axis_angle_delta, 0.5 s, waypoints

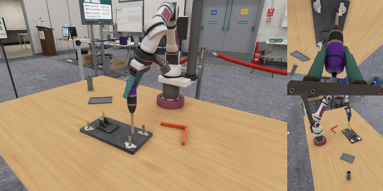R 457 82 993, 6 -41 -91, 99 15 0, 36. Camera 907 504 1232, -73 -57 -38, -62 79 0

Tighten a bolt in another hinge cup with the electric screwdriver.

position: 1.8 -1.6 0.0; rotation: 1.00 0.02 -0.06 0.4; gripper: 2.6
